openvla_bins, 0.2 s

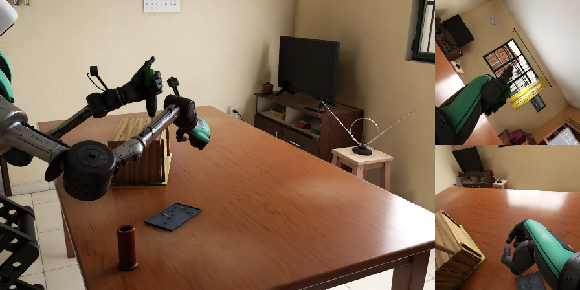R -93 -10 1342, -42 54 73, 86 -2 51, 0, tips 17 37 107, 19 58 108, 6 43 74, -10 40 66, -21 39 59. L -168 -209 1370, 89 -14 -44, -34 44 -83, 0, tips 67 -95 78, 21 -40 85, 6 -30 74, -11 -31 73, -29 -44 76. Base. Camera 582, 0 -95 -30

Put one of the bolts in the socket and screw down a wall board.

131 141 122 126 107 108 0 128 128 128 128 128 128 128 128 128 128 128 128 128 128 128 128 128 128 128 128 128 0 128 128 128 128 128 128 128 128 128 128 128 128 128 128 128 128 128 128
